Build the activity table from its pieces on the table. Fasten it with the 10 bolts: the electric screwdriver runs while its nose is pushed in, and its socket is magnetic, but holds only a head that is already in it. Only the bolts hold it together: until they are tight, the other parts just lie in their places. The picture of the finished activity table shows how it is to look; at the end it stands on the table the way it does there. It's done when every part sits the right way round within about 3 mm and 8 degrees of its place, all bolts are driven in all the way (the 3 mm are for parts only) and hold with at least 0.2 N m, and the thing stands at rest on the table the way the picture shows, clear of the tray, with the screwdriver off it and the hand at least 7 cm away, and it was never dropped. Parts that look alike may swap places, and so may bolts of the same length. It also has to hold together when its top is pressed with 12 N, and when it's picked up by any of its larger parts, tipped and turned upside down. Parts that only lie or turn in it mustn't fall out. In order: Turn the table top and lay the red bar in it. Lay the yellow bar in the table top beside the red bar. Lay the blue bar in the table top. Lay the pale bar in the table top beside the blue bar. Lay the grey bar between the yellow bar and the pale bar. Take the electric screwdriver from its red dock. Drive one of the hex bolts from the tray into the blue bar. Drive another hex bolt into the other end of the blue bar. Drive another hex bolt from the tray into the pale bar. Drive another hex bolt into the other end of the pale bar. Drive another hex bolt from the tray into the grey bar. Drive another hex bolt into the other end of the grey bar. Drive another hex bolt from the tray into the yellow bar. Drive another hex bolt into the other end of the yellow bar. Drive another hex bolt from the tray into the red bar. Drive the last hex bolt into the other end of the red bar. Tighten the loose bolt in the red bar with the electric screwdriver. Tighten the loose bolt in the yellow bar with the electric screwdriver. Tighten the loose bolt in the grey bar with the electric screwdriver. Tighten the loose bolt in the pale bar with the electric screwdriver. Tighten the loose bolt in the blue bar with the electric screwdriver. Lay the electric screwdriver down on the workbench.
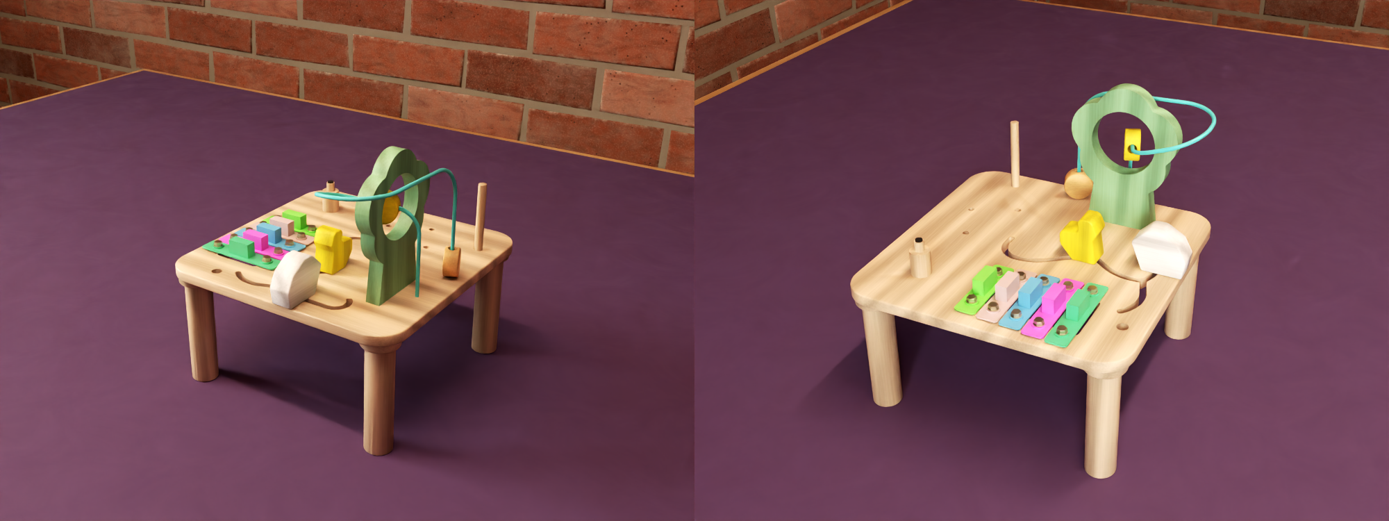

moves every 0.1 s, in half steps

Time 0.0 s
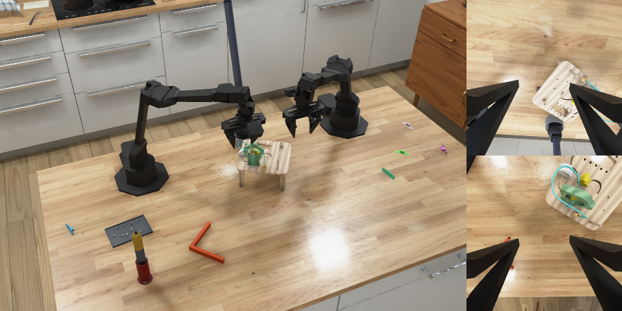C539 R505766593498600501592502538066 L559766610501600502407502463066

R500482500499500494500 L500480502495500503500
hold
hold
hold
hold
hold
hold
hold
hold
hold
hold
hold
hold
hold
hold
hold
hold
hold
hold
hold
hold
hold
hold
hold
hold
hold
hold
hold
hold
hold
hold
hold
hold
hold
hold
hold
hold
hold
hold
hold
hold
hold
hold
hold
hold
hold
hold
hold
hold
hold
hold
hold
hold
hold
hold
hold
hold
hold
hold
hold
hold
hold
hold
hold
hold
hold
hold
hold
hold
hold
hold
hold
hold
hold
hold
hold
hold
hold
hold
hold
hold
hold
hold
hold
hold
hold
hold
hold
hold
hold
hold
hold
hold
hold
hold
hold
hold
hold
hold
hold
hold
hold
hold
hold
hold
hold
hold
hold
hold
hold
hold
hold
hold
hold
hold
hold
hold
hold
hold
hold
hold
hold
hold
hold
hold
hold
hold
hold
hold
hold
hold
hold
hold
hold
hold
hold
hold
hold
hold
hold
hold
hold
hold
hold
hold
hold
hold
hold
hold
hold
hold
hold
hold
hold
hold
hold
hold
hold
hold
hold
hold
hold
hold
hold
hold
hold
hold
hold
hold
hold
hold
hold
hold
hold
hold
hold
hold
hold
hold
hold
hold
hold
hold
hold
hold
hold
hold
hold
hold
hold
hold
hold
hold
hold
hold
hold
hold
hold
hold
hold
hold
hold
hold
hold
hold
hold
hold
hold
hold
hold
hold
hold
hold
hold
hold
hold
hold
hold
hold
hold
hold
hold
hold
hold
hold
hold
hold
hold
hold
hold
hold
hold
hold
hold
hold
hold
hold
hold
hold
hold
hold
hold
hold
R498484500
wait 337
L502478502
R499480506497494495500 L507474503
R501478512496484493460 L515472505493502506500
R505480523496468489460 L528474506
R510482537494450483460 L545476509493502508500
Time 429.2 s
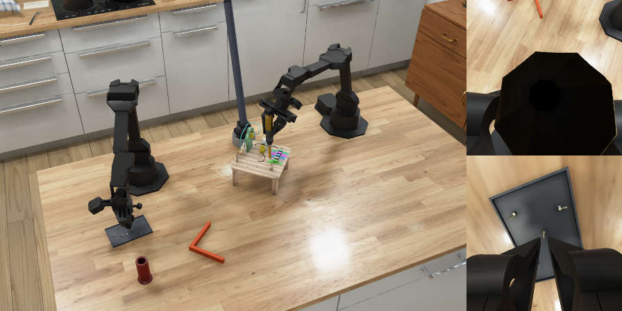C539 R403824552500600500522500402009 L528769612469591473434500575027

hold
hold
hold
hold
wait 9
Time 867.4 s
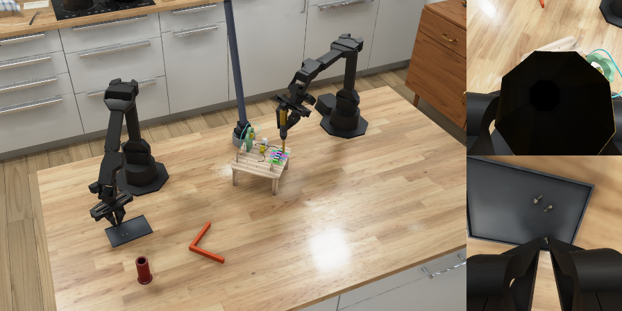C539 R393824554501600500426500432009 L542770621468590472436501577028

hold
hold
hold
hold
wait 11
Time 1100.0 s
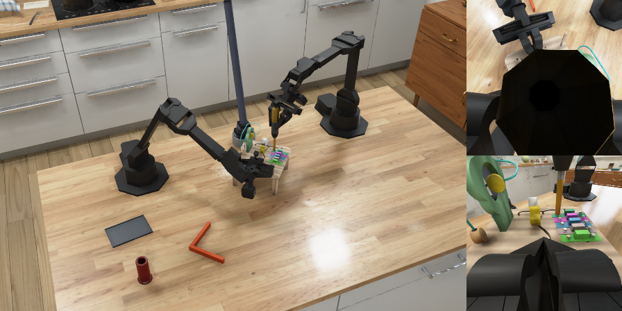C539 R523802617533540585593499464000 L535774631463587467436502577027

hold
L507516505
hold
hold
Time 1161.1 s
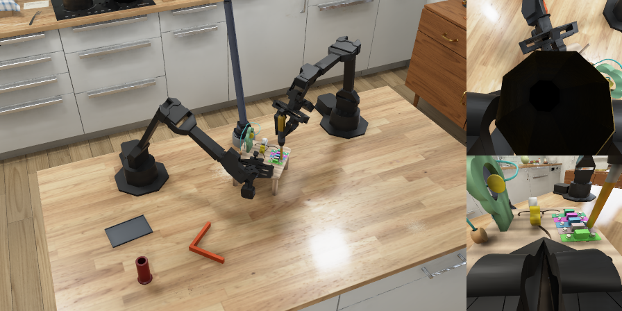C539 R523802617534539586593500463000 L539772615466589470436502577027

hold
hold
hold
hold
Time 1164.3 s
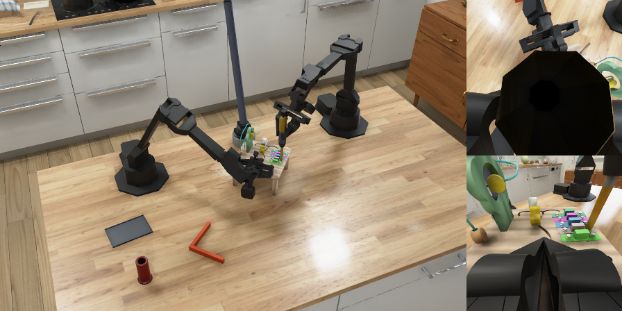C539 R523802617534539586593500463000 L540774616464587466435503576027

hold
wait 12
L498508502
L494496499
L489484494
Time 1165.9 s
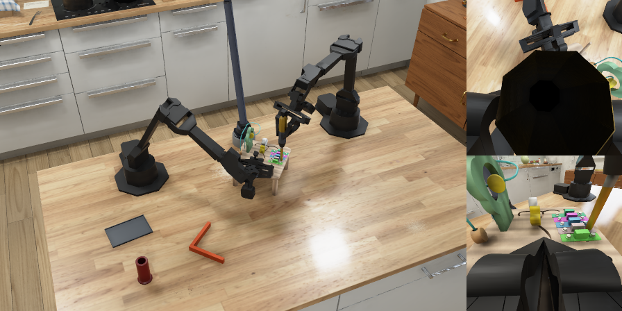C539 R523802617534539586593500463000 L540774616464588467436503576027

L486472491
L485464487
L485456485
L487446488
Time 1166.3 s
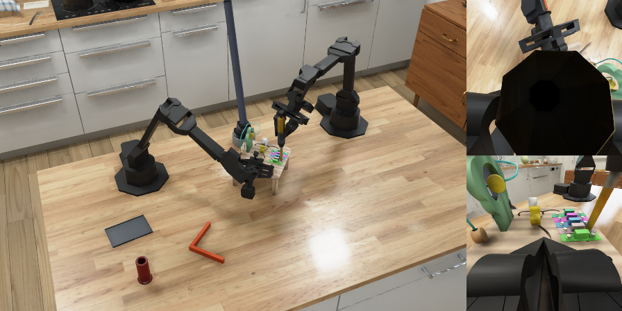C539 R523802617534539586593500463000 L539773614468590471436502577027

L491438494
L495434495
L497446495
L496454491
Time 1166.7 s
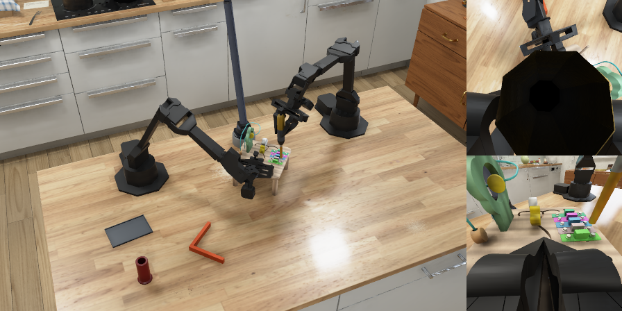C539 R523802617534539586593500463000 L539770614467590471436502577027

L493458485
L488462480
L485466477
L483468477
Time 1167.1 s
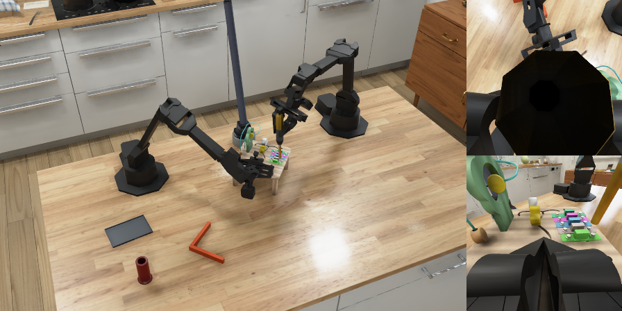C539 R523802617534539586593500463000 L537768612467590471436502577027

L484468481
L488470484
L493474487
L500472492
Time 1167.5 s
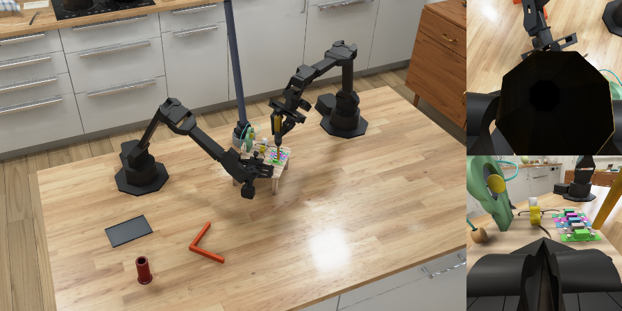C539 R523802617534539586593500463000 L536769610467590471436502577027

L505470497
L506470499
L506470501
hold
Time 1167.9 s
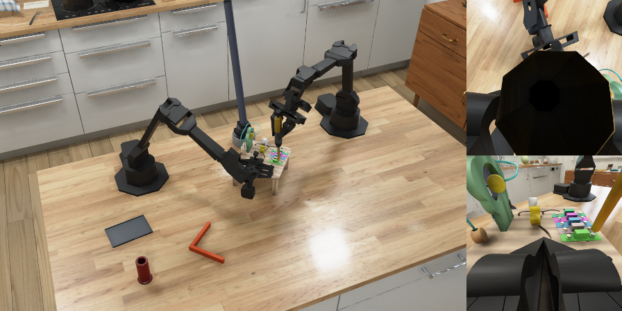C539 R523802617534539586593500463000 L536770610468590471436502577027

hold
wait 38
L506460501
L508460500
L511462502
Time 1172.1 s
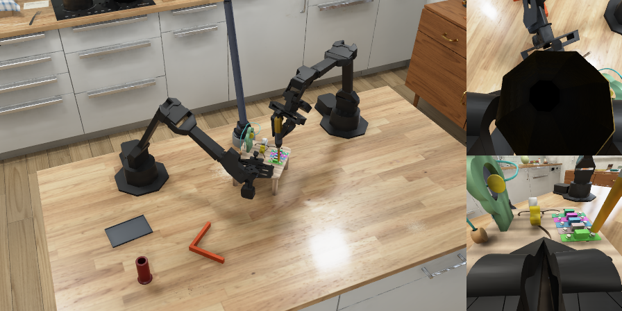C539 R523802617534539586593499463000 L536771610468590471436502577027

L511460502
L511460502
L508458500
L508460500
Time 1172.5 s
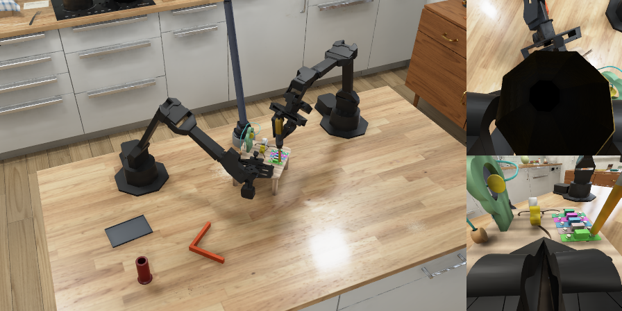C539 R523802617534539586593499463000 L537772611468590472436501577027

L506460501
L507462503
L507464503
L507468505
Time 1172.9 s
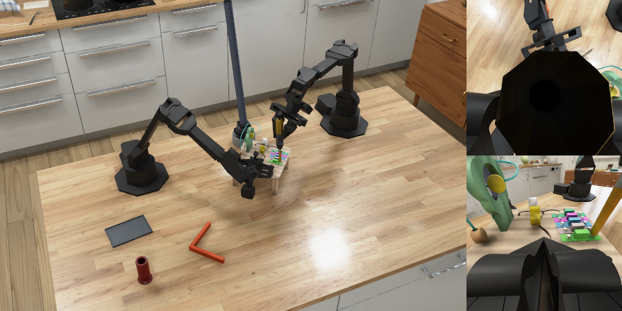C539 R523802617534539586593499463000 L538772611467590471436502577027

L507470505
L507472503
hold
hold
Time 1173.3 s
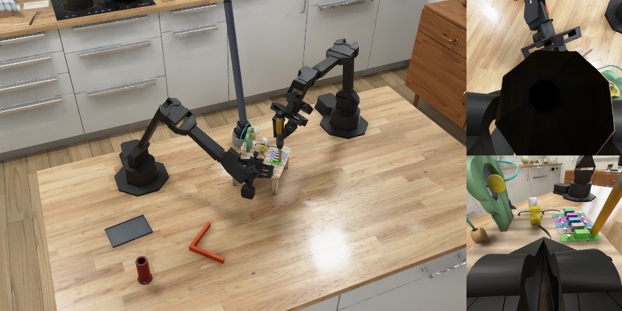C539 R523802617534539586593499463000 L538772611467589470436502577027

hold
hold
hold
hold
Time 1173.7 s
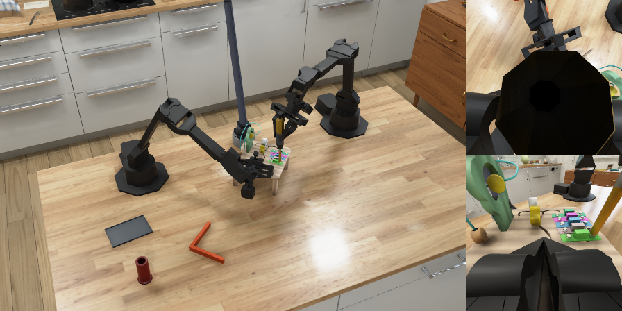C539 R523802617534539586593499463000 L538772611467589470436502577027

hold
hold
hold
hold
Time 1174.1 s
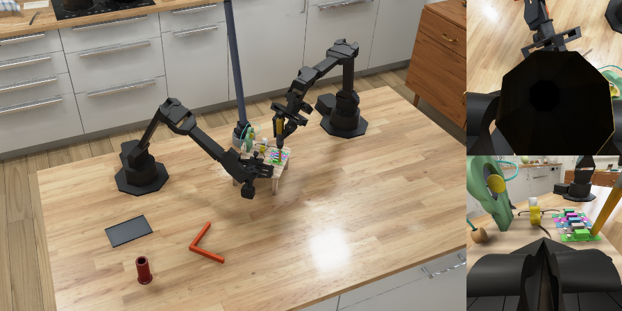C539 R523802617534539586593499463000 L538772611467589470436502577027

hold
hold
hold
hold
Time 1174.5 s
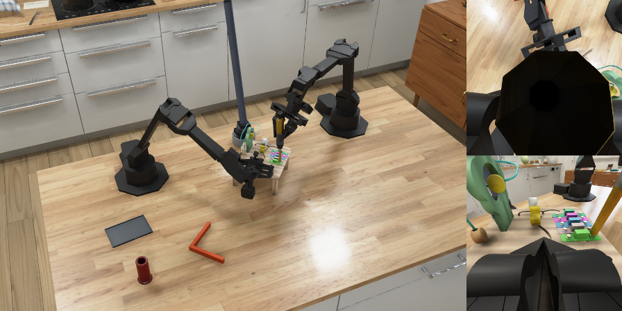C539 R523802617534539586593499463000 L538772611467589470436502577027

hold
hold
hold
hold
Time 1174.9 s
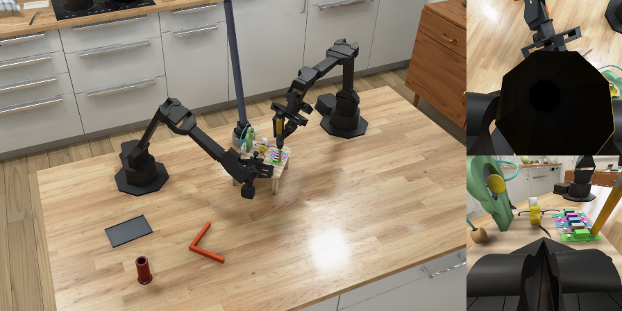C539 R523802617534539586593499463000 L538772611467589470436502577027

hold
hold
hold
hold
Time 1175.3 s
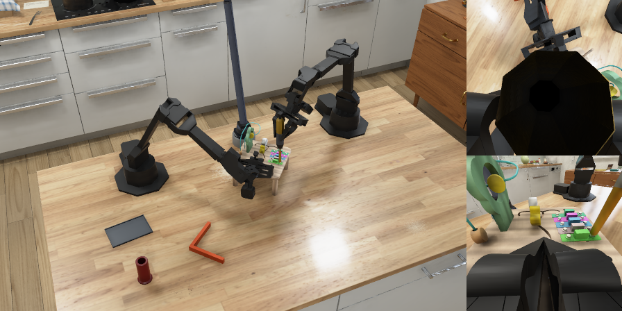C539 R523802617534539586593499463000 L538772611467589470436502577027

hold
hold
hold
hold
